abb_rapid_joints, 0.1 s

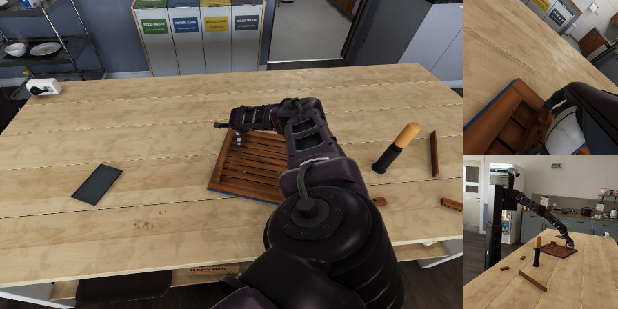R joints 52 62 -86 55 46 -42 87, 466 -568 790, -1 -1 -100, 44 -90 1, 39, tips 13 4 104, 12 73 105, 5 38 53, -9 36 47, -18 35 42. Torso joints 710. Base. Head -51 50. Camera 99 -63 1427, 41 -50 -77, -77 -63 0
MoveAbsJ [51.9,62.1,-86.4,54.6,46.0,-42.5,87.1], vmax, fine, tool0;
g_MoveTo 38.6;
Set_thumb [12.6,4.5,104.4];
Set_index [12.4,73.5,105.3];
Set_middle [5.2,37.8,53.0];
Set_ring [-8.5,35.9,46.7];
Set_little [-18.2,35.0,42.4];
Set_torso [709.9];
Set_base [0.0,0.0,0.0];
Set_head [-50.7,50.0];

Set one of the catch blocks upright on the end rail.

MoveAbsJ [51.7,61.7,-86.3,54.0,46.0,-42.1,87.1], vmax, fine, tool0;
g_MoveTo 23.6;
Set_thumb [13.6,20.2,103.6];
Set_index [13.5,57.8,104.4];
Set_middle [5.2,37.5,53.2];
Set_ring [-9.0,35.4,47.2];
Set_little [-17.7,34.2,43.1];
Set_base [0.0,-0.3,0.0];
